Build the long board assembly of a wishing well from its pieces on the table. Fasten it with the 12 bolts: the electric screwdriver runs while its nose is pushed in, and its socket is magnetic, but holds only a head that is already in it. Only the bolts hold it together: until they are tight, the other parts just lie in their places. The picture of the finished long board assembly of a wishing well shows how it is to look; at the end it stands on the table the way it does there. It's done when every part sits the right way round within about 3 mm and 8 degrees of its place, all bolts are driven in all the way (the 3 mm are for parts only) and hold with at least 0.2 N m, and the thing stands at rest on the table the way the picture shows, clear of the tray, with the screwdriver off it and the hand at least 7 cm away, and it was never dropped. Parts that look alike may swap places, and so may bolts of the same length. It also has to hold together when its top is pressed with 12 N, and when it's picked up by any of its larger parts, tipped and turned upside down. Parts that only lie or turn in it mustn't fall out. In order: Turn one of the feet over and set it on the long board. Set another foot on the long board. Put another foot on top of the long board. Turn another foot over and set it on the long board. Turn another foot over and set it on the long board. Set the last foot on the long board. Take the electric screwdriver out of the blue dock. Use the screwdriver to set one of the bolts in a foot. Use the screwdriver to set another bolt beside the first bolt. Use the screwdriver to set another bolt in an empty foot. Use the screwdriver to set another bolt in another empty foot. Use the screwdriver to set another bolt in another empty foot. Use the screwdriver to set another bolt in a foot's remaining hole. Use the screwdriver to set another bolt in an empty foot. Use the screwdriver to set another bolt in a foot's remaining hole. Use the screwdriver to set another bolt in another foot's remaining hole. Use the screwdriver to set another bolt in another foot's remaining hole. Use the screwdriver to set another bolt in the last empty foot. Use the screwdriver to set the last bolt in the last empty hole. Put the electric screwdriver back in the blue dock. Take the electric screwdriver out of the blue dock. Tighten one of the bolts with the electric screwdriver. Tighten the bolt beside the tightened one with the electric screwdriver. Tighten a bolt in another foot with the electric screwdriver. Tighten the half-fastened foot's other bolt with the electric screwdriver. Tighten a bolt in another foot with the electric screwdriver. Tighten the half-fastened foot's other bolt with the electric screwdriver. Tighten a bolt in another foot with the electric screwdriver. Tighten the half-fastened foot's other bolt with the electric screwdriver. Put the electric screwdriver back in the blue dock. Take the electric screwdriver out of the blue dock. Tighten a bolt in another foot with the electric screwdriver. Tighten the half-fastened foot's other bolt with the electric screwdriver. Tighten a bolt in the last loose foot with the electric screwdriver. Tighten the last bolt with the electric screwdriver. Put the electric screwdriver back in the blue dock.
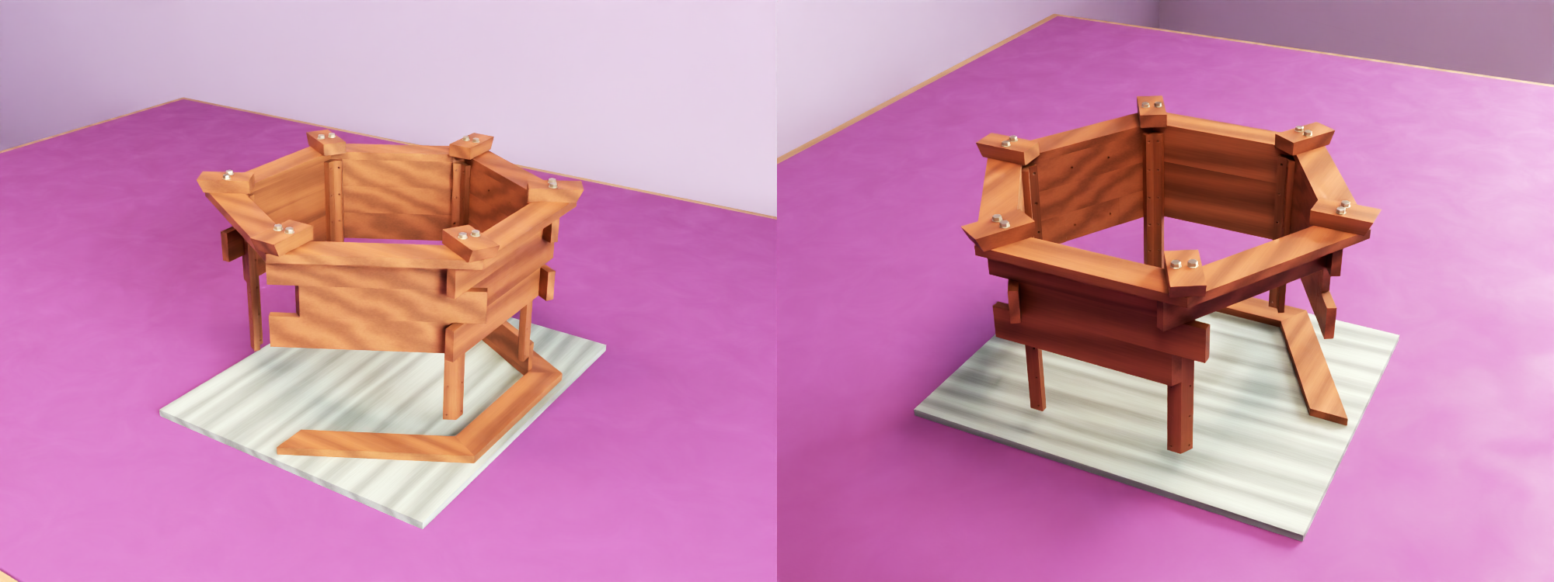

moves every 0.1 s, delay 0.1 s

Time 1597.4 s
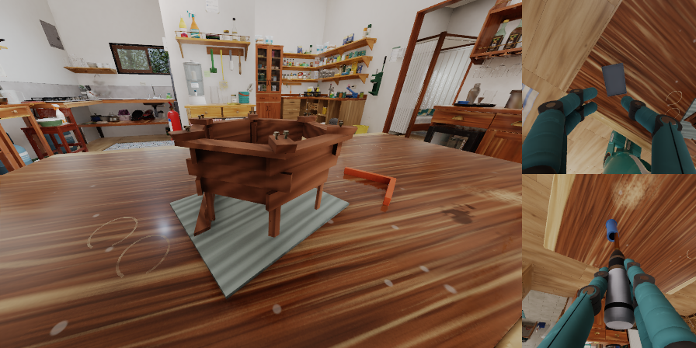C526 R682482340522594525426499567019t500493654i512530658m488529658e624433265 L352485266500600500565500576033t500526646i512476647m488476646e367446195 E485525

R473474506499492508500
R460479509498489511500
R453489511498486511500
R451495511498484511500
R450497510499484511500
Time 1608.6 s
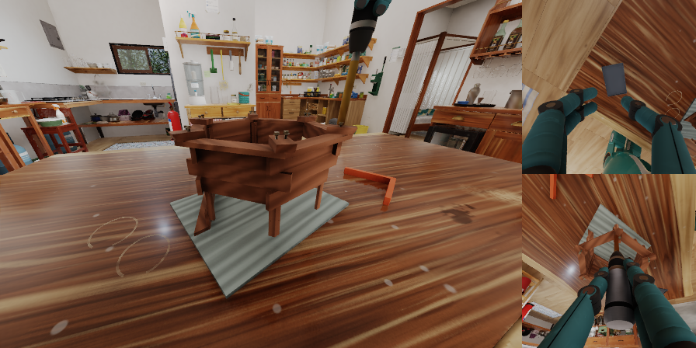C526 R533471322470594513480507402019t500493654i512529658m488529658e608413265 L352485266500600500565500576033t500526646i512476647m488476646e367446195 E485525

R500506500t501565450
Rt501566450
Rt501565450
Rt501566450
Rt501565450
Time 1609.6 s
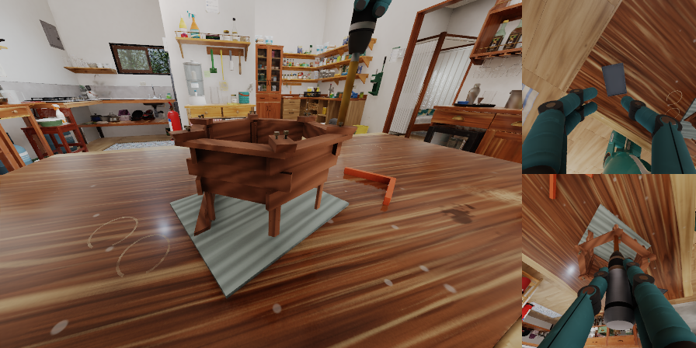C526 R533471322470594513480507402019t500493654i512529658m488529658e608413266 L352485266500600500565500576033t500526646i512476647m488476646e367446195 E485525

hold
Rt501566450
hold
Rt501566450
hold
Rt501566450
hold
Rt501566450
hold
Rt501566450
hold
Rt501566450
hold
Rt501566450
hold
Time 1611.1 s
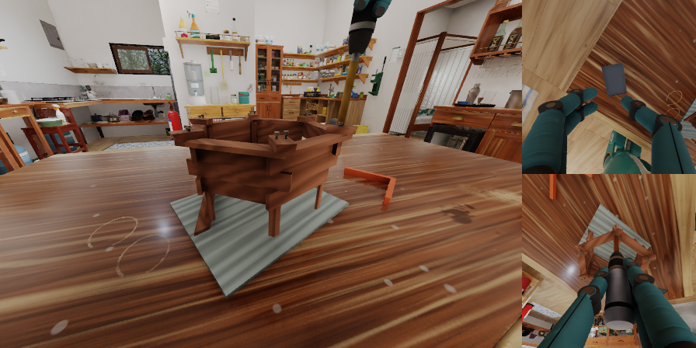C526 R533471322470594513480507402019t500493654i512529658m488529658e608413266 L352485266500600500565500576033t500526646i512476647m488476646e367446195 E485525

Rt501566450i499444481
Ri499444481
Rt501566450
Ri499445481
Rt501566450i499445481
Ri499445481
Rt501566450
hold
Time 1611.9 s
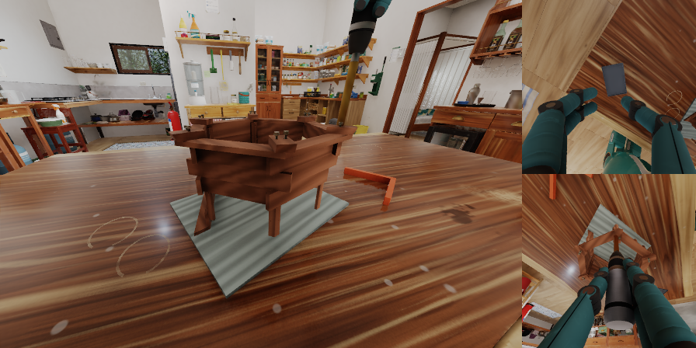C526 R533471322470594513480507402019t500493654i512529658m488529658e608413266 L352485266500600500565500576033t500526646i512476647m488476646e367446195 E485525

Rt501566450
Rt501566450
Rt501566450
Rt501566450
Rt501566450
Rt501566450
Rt501566450i499445481
Rt501566450i499445481
Rt501566450i499445481
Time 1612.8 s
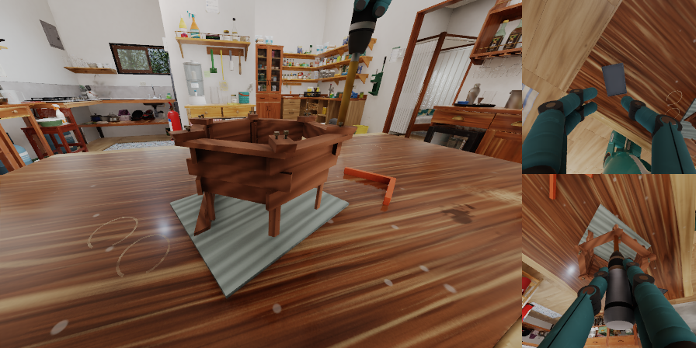C526 R533471322470594513480507402019t500493654i512529658m488529658e608413266 L352485266500600500565500576033t500526646i512476647m488476646e367446195 E485525

Rt501566450i499445481
Rt501566450i499445481
Rt501566450i499445481
Rt501566450i499445481
R501501500t501566450i499445481
R500494500t501566450i499445481
R498489500t501566450i499445481
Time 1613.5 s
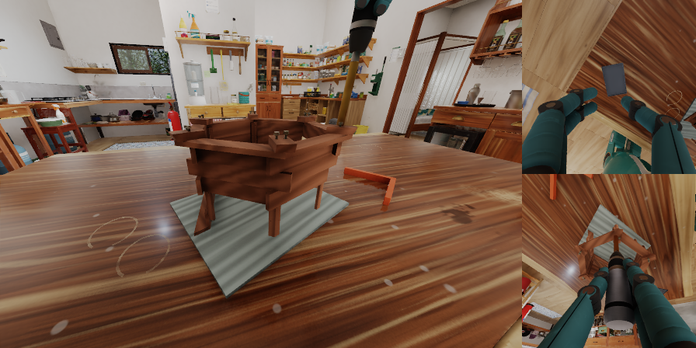C526 R533471322470594513480507402019t500493654i512529658m488529658e608413265 L352485266500600500565500576033t500526646i512476647m488476646e367446195 E485525

R495486499500500498500t501566450i499445481
R495489496t501566450i499445481
R496495494t501566450i499445481
R499498495t501566450i499445481
Rt501566450i499445481
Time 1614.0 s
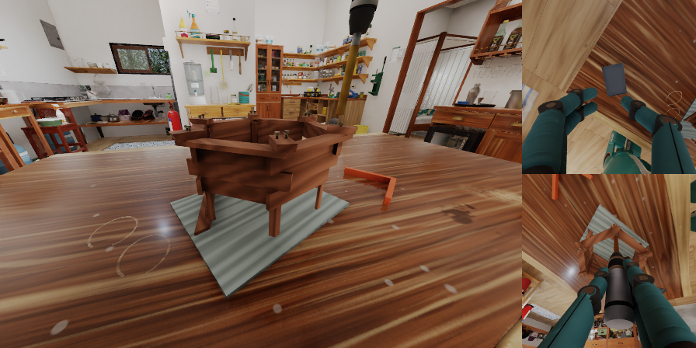C526 R532466320472595513480507402019t500493654i512529658m488529658e605410264 L352485266500600500565500576033t500526646i512476647m488476646e367446195 E485525

Rt501566450i499445481
Rt501566450i499445481
Rt501566450i499445481
Rt501566450i499445481
Rt501566450i499445481
Rt501566450i499445481
Rt501566450i499445481
Rt501566450i499445481
Rt501566450i499445481
Rt501566450i499445481
Rt501566450i499445481
Rt501566450i499445481m499443480
Rt501566450i499445481m499443480
Rt501566450i499445481m499444480
Rt501566450i499445481m499444480
Rt501566450i499445481m499444480
Rt501566450i499445481m499443480
Rt501566450i499445481m499443480
Rt501566450i499445481m499444480
Rt501566450i499445481m499444480
Rt501566450i499445481m499444480
Rt501566450i499445481m499443480
Rt501566450i499445481m499443480
Rt501566450i499445481m499444480
Rt501566450i499445481m499444480
Rt501566450i499445481m499444480
Rt501566450i499445481m499443480
Rt501566450i499445481m499443480
Rt501566450i499445481m499444480
Rt501566450i499445481m499444480
Rt501566450i499445481m499444480
Rt501566450i499445481m499443480
Rt501566450i499445481m499443480
Rt501566450i499445481m499444480
Rt501566450i499445481m499444480
Rt501566450i499445481m499444480
Rt501566450i499445481m499443480
Rt501566450i499445481m499443480
Rt501566450i499445481m499444480
Rt501566450i499445481m499444480
Rt501566450i499445481m499444480
Rt501566450i499445481m499443480
Rt501566450i499445481m499443480
R501501498t501566450i499445481m499444480
R502504497t501566450i499445481m499444480
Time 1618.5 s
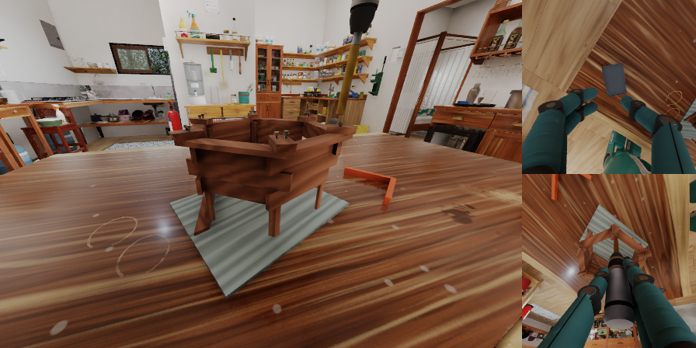C526 R532466320472595513480507402019t500493654i512529658m488529658e605410264 L352485266500600500565500576033t500526646i512476647m488476646e367446195 E485525

R502505498t501566450i499445481m499444480
R501504499t501566450i499445481m499443480
R500503500t501566450i499445481m499443480
R500503500t501566450i499445481m499444480
R500504500t501566450i499445481m499444480
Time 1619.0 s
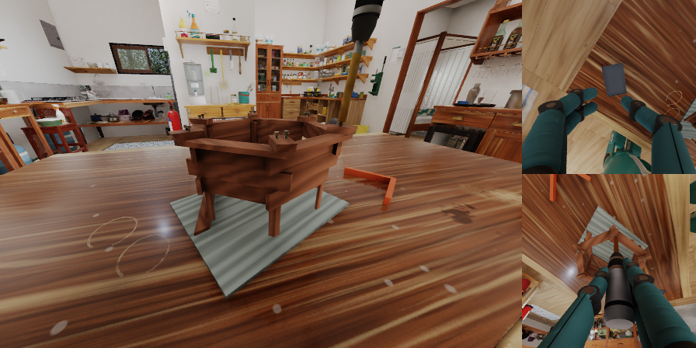C526 R532469319472595513480507402018t500493654i512529658m488529658e607411264 L352485266500600500565500576033t500526646i512476647m488476646e367446195 E485525

R501506500t501566450i499445481m499444480
R501508500t501566450i499445481m499443480
R501509500499500499500t501566450i499445481m499443480
Rt501566450i499445481m499444480
R501507500t501566450i499445481m499444480
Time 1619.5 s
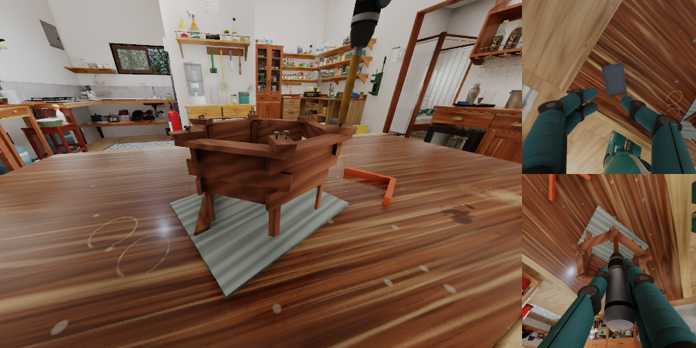C526 R532470319472595513480507402018t500493654i512529658m488529658e607412264 L352485266500600500565500576033t500526646i512476647m488476646e367446195 E485525

Rt501566450i499445481m499444480
Rt501566450i499445481m499444480
Rt501566450i499445481m499443480
R500505500t501566450i499445481m499443480
Rt501566450i499445481m499443480
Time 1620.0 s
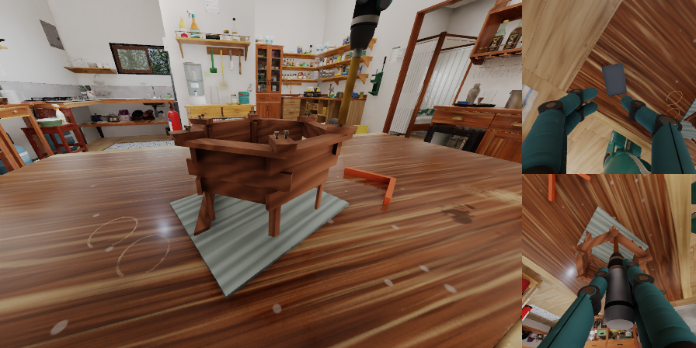C526 R532471319472595513480507402018t500493654i512528658m488529658e607412264 L352485266500600500565500576033t500526646i512476647m488476646e367446195 E485525

R501505500t501566450i499445481m499444480
Rt501566450i499445481m499444480
R501506500t501566450i499445481m499443480
Rt501566450i499445481m499443480
Rt501566450i499445481m499443480
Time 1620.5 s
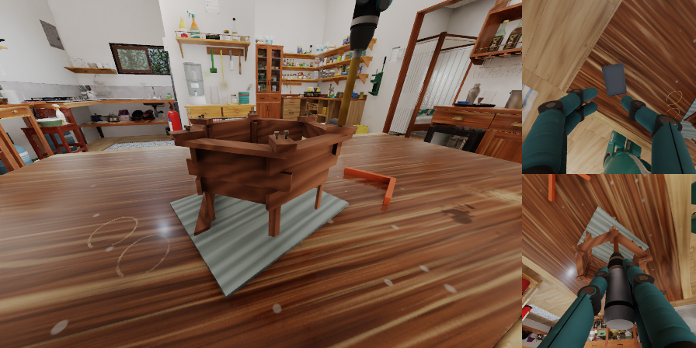C526 R532471319472595513480507402018t500493654i512528658m488529658e607412265 L352485266500600500565500576033t500526646i512476647m488476646e367446195 E485525

Rt501566450i499445481m499444480
Rt501566450i499445481m499444480
R501506500t501566450i499445481m499443480
Rt501566450i499445481m499443480
Rt501566450i499445481m499443480
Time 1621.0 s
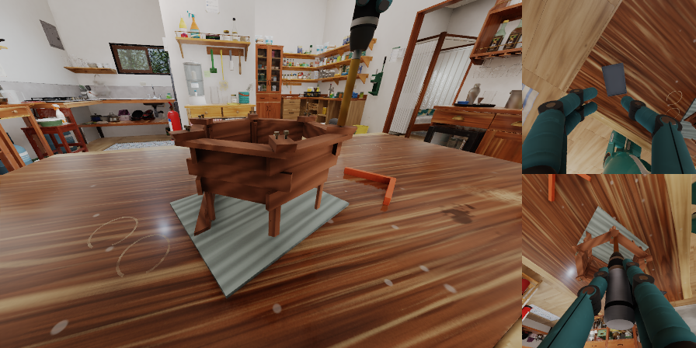C526 R532471319472595513480507402018t500493654i512528658m488529658e607412265 L352485266500600500565500576033t500526646i512476647m488476646e367446195 E485525

R500506500t501566450i499445481m499444480
Rt501566450i499445481m499444480
Rt501566450i499445481m499443480
Rt501566450i499445481m499443480
Rt501566450i499445481m499443480
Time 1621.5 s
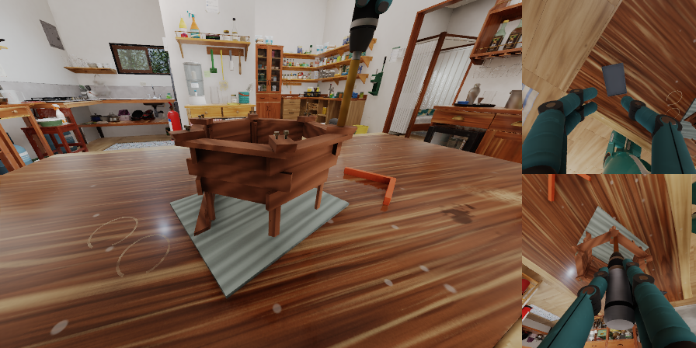C526 R532471319472595513480507402018t500493654i512528658m488529658e607412265 L352485266500600500565500576033t500526646i512476647m488476646e367446195 E485525

R501505500t501566450i499445481m499444480
Rt501566450i499445481m499444480
Rt501566450i499445481m499443480
Rt501566450i499445481m499443480
Rt501566450i499445481m499443480
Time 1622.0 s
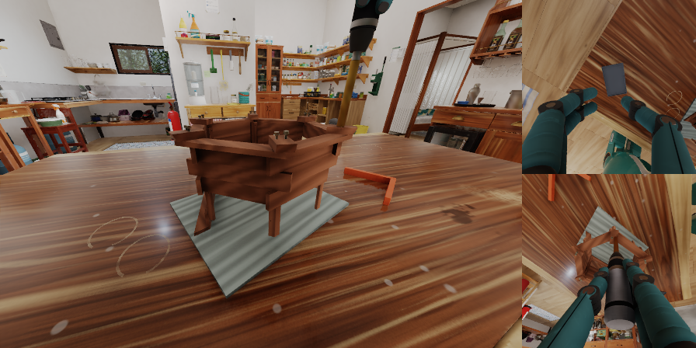C526 R532471319472595512481507402018t500493654i512528658m488529658e607412265 L352485266500600500565500576033t500526646i512476647m488476646e367446195 E485525

Rt501566450i499445481m499443480
Rt501566450i499445481m499443480
Rt501566450i499445481m499443480
Rt501566450i499445481m499443480
Rt501566450i499445481m499443480
Rt501566450i499445481m499443480
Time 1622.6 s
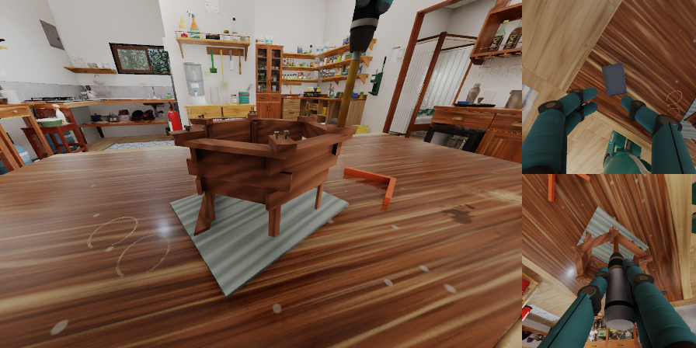C526 R532471319472595513480507402019t500493654i512528658m488529658e607412265 L352485266500600500565500576033t500526646i512476647m488476646e367446195 E485525

Rt501566450i499445481m499443480
Rt501566450i499445481m499443480
Rt501566450i499445481m499443480
Rt501566450i499445481m499443480
Rt501566450i499445481m499443480
Rt501566450i499445481m499443480
Rt501566450i499445481m499443480
Rt501566450i499445481m499443480
Rt501566450i499445481m499443480
Rt501566450i499445481m499443480
Rt501566450i499445481m499443480
Rt501566450i499445481m499443480
Rt501566450i499445481m499443480
Rt501566450i499445481m499443480
Rt501566450i499445481m499443480
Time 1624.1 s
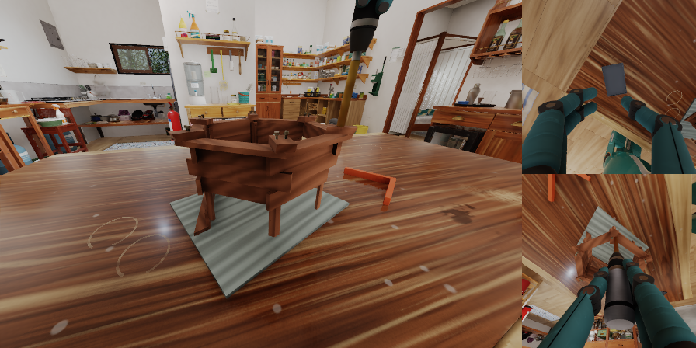C526 R532471319472595513480507402019t500493654i512528658m488529658e607412265 L352485266500600500565500576033t500526646i512476647m488476646e367446195 E485525

Rt501566450i499445481m499443480
Rt501566450i499445481m499443480
Rt501566450i499445481m499443480
Rt501566450i499445481m499443480
Rt501566450i499445481m499443480
Rt501566450i499445481m499443480
Rt501566450i499445481m499443480
Rt501566450i499445481m499443480
Rt501566450i499445481m499443480
Rt501566450i499445481m499443480
Rt501566450i499445481m499443480
Rt501566450i499445481m499443480
Rt501566450i499445481m499443480
Rt501566450i499445481m499443480
Rt501566450i499445481m499443480
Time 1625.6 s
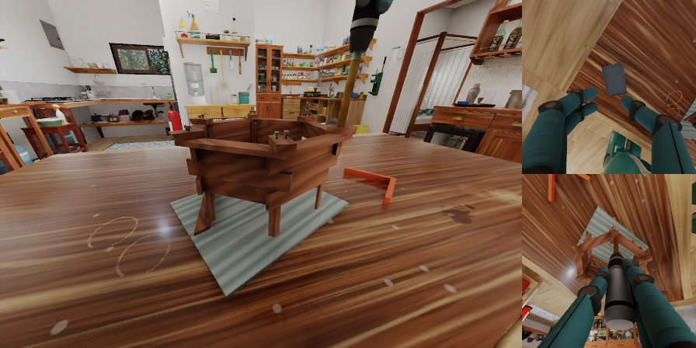C526 R532471319472595513480507402019t500493654i512528658m488529658e607412265 L352485266500600500565500576033t500526646i512476647m488476646e367446195 E485525

Rt501566450i499445481m499443480
Rt501566450i499445481m499443480
Rt501566450i499445481m499443480
Rt501566450i499445481m499443480
Rt501566450i499445481m499443480
Rt501566450i499445481m499443480
Rt501566450i499445481m499443480
Rt501566450i499445481m499443480
Rt501566450i499445481m499443480
Rt501566450i499445481m499443480
Rt501566450i499445481m499443480
Rt501566450i499445481m499443480
Rt501566450i499445481m499443480
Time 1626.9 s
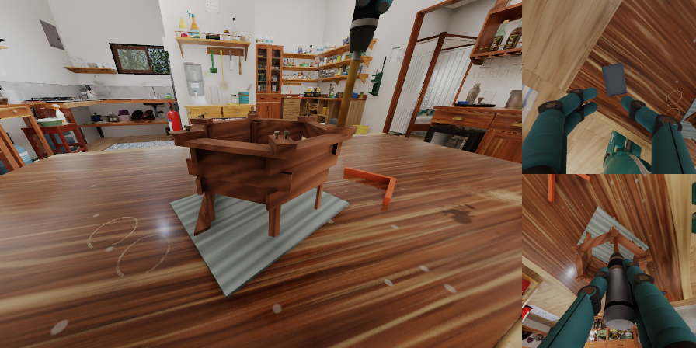C526 R532471319472595513480507402019t500493654i512528658m488529658e607412265 L352485266500600500565500576033t500526646i512476647m488476646e367446195 E485525

Rt501566450i499445481m499443480
Rt501566450i499445481m499443480
Rt501566450i499445481m499443480
Rt501566450i499445481m499443480
Rt501566450i499445481m499443480
Rt501566450i499445481m499443480
Rt501566450i499445481m499443480
Rt501566450i499445481m499443480
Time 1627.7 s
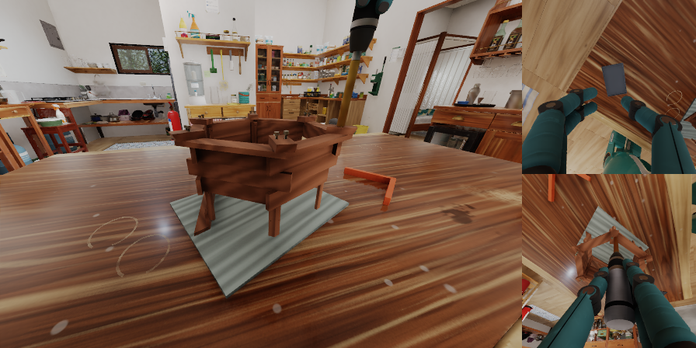C526 R532471319472595513480507402019t500493654i512528658m488529658e607412265 L352485266500600500565500576033t500526646i512476647m488476646e367446195 E485525

Rt501566450i499445481m499443480
Rt501566450i499445481m499443480
Rt501566450i499445481m499443480
Rt501566450i499445481m499443480
Rt501566450i499445481m499443480
Rt501566450i499445481m499443480
Rt501566450i499445481m499443480
Rt501566450i499445481m499443480
Rt501566450i499445481m499443480
Rt501566450i499445481m499443480
R501499500t501566450i499445481m499443480
R501489499t501566450i499445481m499443480
R492487494500497500500t501566450i499445481m499443480
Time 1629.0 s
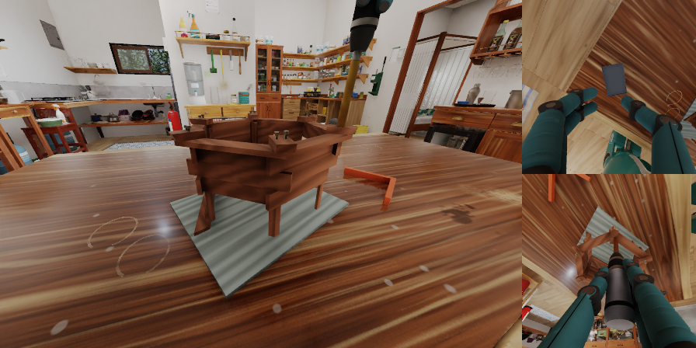C526 R533471319472595512480507402019t500493654i512528658m488529658e607412264 L352485266500600500565500576033t500526646i512476647m488476646e367446195 E485525

R478488485500493500500t501566450i499445481m499443480e490492501
R469494478500488499500t501566450i499445481m499443480e486494507
R465497476500483499500t501566450i499445481m499443480e484497513
R467498479499481499500t501566450i499445481m499443480e483499514
R470498481499483499500t501566450i499445481m499443480e483499514
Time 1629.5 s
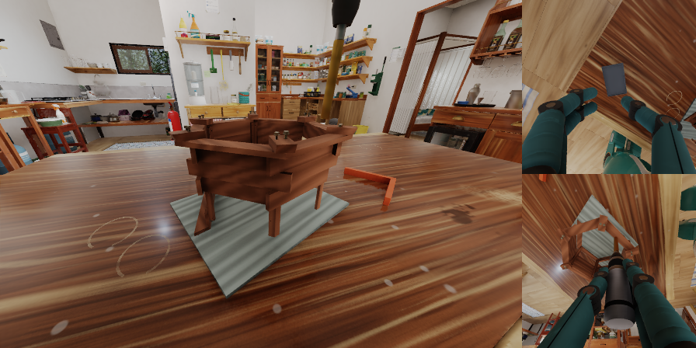C526 R521467310472596508497507400018t500493654i512528658m488529658e601409267 L352485266500600500565500576033t500526646i512476647m488476646e367446195 E485525

R475500483500486499500t501566450i499445481m499443480
R479499485500489500500t501566450i499445481m499443480e487497507
R484500487499493500500t501566450i499445481m499443480
R489501491t501566450i499445481m499443480e494500504
R494501495t501566450i499445481m499443480
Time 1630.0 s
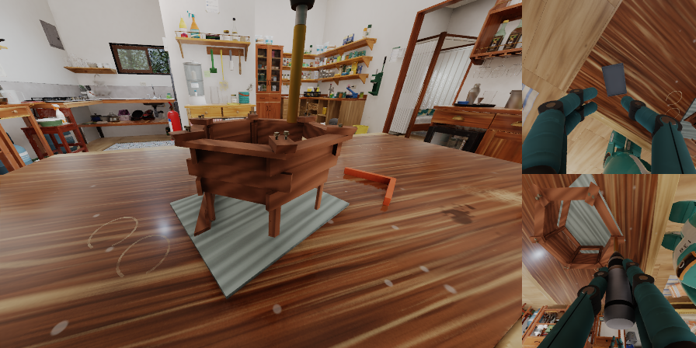C526 R508466301473596500521506403018t500493654i512528658m488529658e593408271 L352485266500600500565500576033t500526646i512476647m488476646e367446195 E485525

R498500498t501566450i499445481m499443480
Rt501566450i499445481m499443480
Rt501566450i499445481m499443480
Rt501566450i499445481m499443480
Rt501566450i499445481m499443480
Rt501566450i499445481m499443480
Rt501566450i499445481m499443480
Rt501566450i499445481m499443480
Rt501566450i499445481m499443480
Rt501566450i499445481m499443480
Rt501566450i499445481m499443480
Rt501566450i499445481m499443480
Rt501566450i499445481m499443480
Rt501566450i499445481m499443480
Rt501566450i499445481m499443480
Rt501566450i499445481m499443480
Rt501566450i499445481m499443480
Rt501566450i499445481m499443480
Rt501566450i499445481m499443480
Rt501566450i499445481m499443480
Rt501566450i499445481m499443480
Rt501566450i499445481m499443480
Rt501566450i499445481m499443480
Rt501566450i499445481m499443480
Rt501566450i499445481m499443480
Rt501566450i499445481m499443480
Rt501566450i499445481m499443480
Rt501566450i499445481m499443480
Rt501566450i499445481m499443480
Rt501566450i499445481m499443480
Rt501566450i499445481m499443480
Rt501566450i499445481m499443480
Rt501566450i499445481m499443480
Rt501566450i499445481m499443480
Rt501566450i499445481m499443480
Rt501566450i499445481m499443480
Rt501566450i499445481m499443480
Rt501566450i499445481m499443480
Rt501566450i499445481m499443480
Rt501566450i499445481m499443480
Rt501566450i499445481m499443480
Rt501566450i499445481m499443480
Rt501566450i499445481m499443480
R501500501t501566450i499445481m499443480
R503501502t501566450i499445481m499443480
